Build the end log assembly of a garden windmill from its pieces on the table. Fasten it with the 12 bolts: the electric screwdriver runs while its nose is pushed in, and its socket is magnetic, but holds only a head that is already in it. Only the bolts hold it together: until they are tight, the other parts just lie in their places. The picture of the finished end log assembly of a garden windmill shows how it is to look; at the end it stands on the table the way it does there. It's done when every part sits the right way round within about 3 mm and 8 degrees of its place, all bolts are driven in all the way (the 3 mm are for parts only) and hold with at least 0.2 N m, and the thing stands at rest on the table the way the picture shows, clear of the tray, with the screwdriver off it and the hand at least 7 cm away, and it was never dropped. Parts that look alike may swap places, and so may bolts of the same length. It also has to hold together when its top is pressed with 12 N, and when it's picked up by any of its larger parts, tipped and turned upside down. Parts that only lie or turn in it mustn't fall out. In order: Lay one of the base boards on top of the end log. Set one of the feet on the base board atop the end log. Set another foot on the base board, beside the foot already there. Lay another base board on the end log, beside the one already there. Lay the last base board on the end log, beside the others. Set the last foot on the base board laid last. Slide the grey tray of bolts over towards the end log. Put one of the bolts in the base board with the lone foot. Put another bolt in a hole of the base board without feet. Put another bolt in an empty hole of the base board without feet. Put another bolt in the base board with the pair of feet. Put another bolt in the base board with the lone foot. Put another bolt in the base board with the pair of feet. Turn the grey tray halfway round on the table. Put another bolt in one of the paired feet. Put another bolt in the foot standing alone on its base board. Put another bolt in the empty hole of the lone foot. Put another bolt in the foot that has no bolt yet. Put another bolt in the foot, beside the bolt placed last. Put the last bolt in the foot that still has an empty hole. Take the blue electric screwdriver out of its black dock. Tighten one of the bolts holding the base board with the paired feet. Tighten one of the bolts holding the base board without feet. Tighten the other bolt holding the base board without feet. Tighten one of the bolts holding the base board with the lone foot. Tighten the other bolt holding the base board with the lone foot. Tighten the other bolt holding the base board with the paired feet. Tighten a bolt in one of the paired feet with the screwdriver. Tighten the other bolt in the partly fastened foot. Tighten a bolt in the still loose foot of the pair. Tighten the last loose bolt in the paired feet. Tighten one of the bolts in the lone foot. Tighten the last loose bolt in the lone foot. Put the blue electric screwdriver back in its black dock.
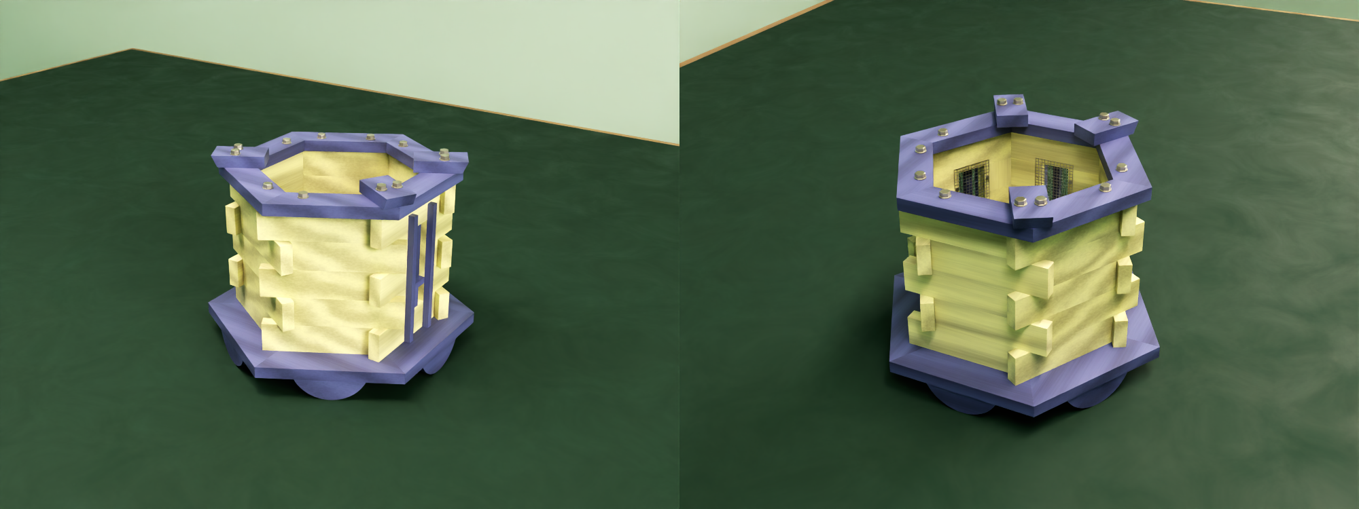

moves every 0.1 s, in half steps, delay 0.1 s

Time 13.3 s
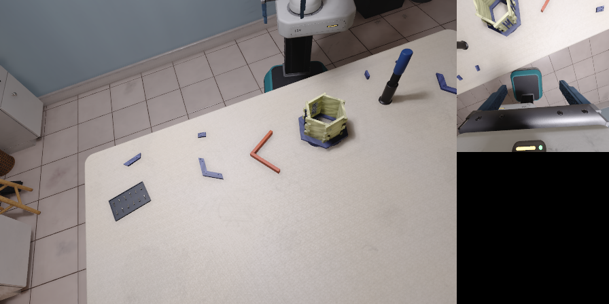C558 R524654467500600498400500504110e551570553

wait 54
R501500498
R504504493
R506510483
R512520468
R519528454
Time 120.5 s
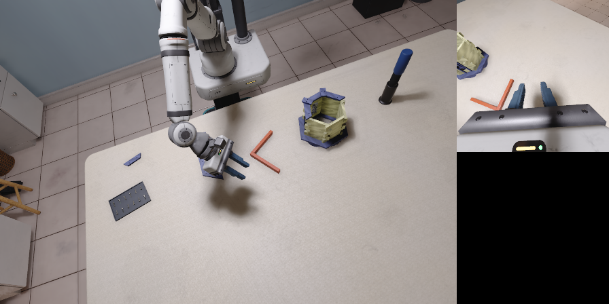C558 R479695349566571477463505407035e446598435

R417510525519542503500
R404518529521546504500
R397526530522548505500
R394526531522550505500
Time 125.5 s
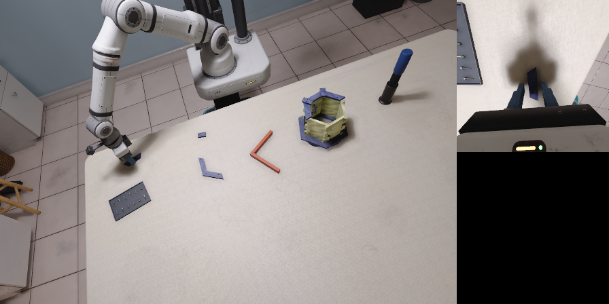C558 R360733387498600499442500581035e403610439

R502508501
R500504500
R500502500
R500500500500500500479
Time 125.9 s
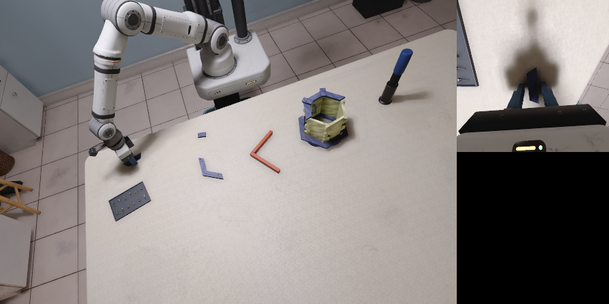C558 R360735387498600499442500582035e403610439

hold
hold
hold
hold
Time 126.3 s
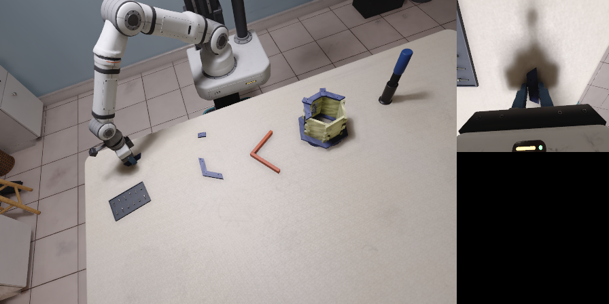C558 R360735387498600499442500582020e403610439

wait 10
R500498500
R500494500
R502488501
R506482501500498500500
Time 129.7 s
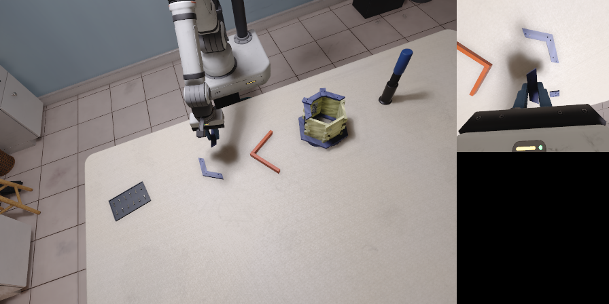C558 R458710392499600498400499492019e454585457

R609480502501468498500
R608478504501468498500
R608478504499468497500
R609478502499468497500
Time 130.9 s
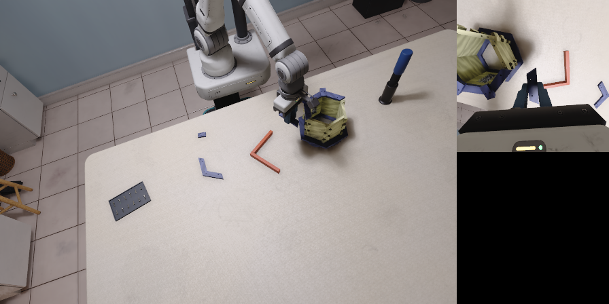C558 R528697396501600499432500427019e479589458

R596496502501472498500
R581504504501476498500
R559512503499482497500
R538514501498488499500
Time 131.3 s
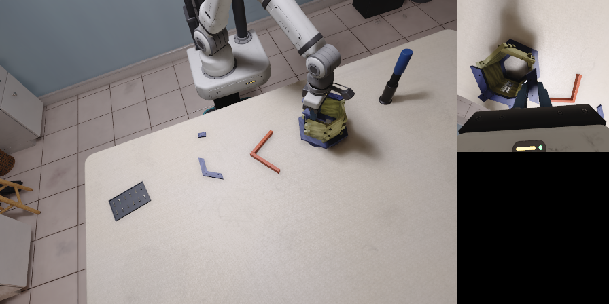C558 R546698397501600500446500416019e489594455

R520514501500494500500
R507512499
R503508499
R500502500
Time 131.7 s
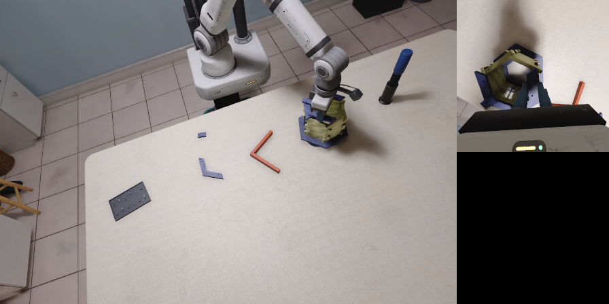C558 R548700397501600500448501414019e491595454

hold
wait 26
R498498499
R497498496
R496500494
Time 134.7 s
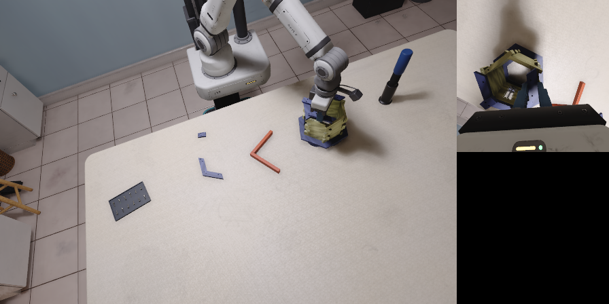C558 R548700397501600500448500414019e491595454

R493500492
R491500491
R491500491
R495502493
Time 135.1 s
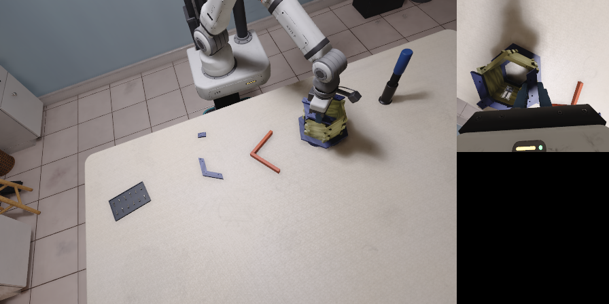C558 R547700395501600500448501414019e490596453

R496504494500502500500
R497506496
R498508499
R499508502
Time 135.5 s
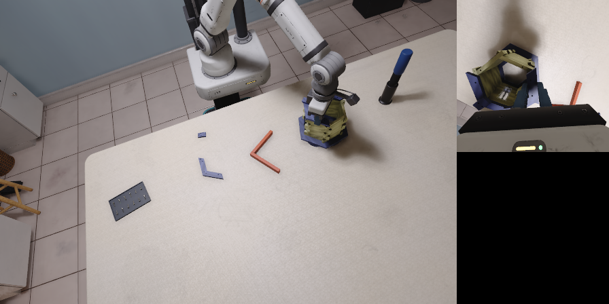C558 R546701394501600500447501415019e490596452

R499506502
R501504503
R501504503
R501504503
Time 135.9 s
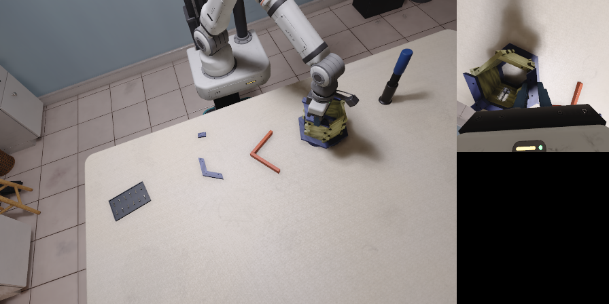C558 R546703394501600500447501415019e491596452

R501504503
R499504502
hold
hold
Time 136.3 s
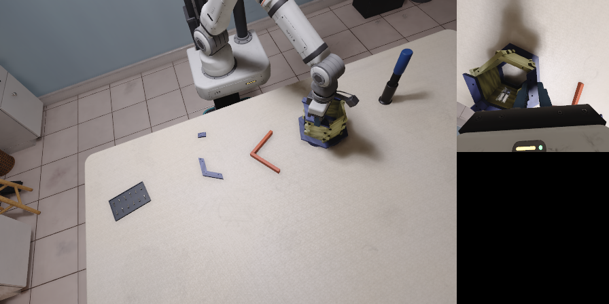C558 R546703394502600499447500415019e491596452

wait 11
R500502500500500500515
R500502500500500500512
hold
hold
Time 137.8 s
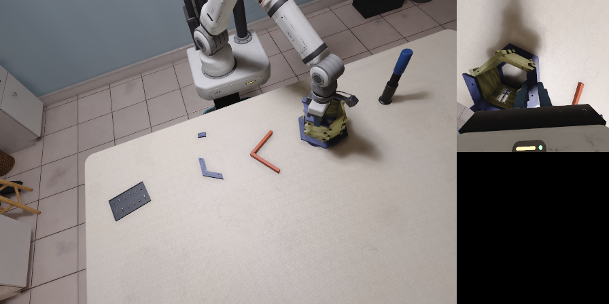C558 R546704395502600499447500415029e491596452

hold
hold
hold
R500496500
R499492502
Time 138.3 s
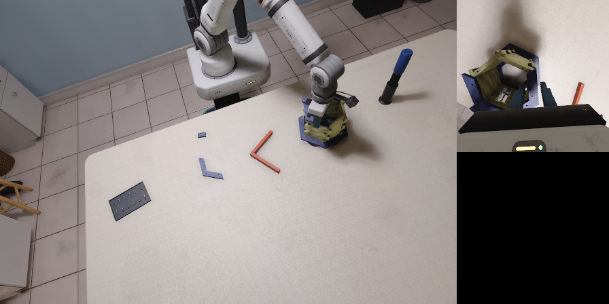C558 R546704394502600500447500415031e491596452

R499488502
R500484500
R500484500
R500488500
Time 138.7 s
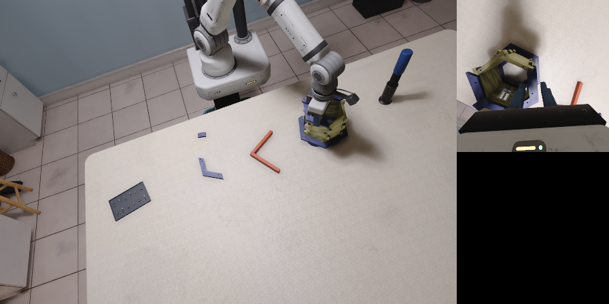C558 R546701395502600500447500415031e490595453

R500492500
hold
hold
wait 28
R500496500
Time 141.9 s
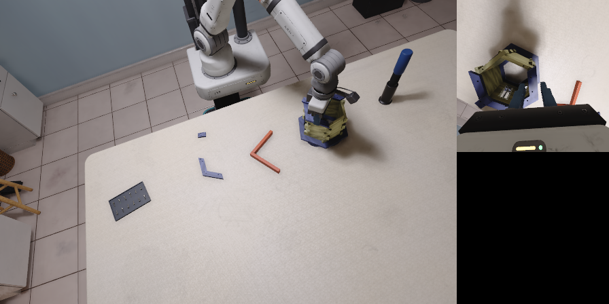C558 R546700395502600500447500415031e490595453

R500490500
R492486498
R479484496500498500504
R460486491500496500500
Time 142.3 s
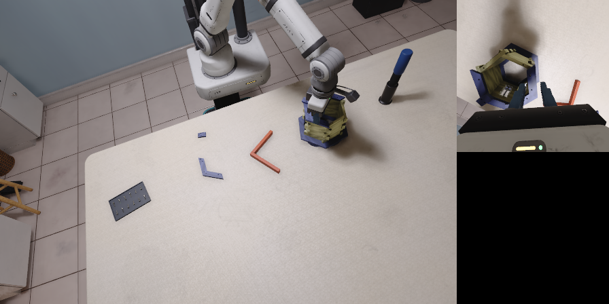C558 R544697394502600499448500415031e488594454

R441492483500494500500
R422504478500494500500
R407514475499492502500
R400522471499492502500
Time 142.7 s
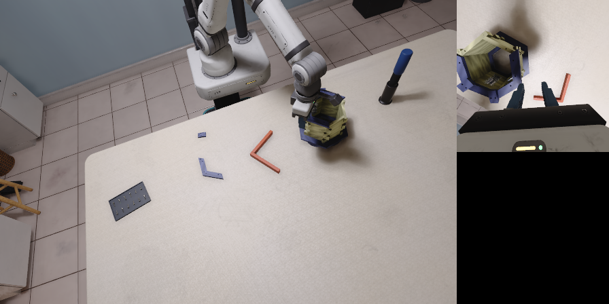C558 R528698390502600499452500412035e480591454

R398526470500492500500
R397530469500490500500
R396530471499490502500
R396530471499492502500
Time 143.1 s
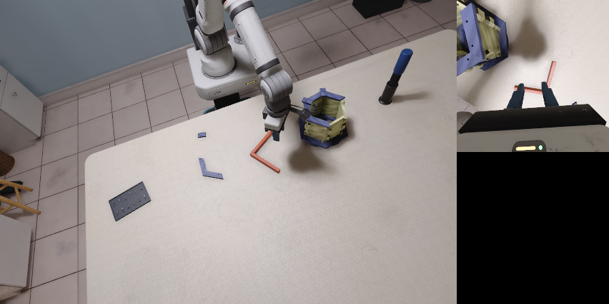C558 R506704383502600499458500409035e472591450

R397528469500492500500
R398528467500490500500
R398530470499490502500
R397530472499492502500
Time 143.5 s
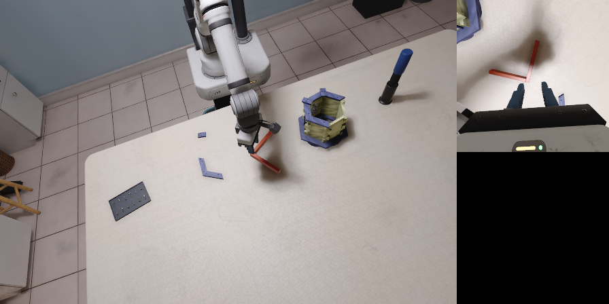C558 R484710377502600499465500406035e464592444

R397528472499492502500
R397526472499492502500
R399528473500492500500
R404530473500492500500
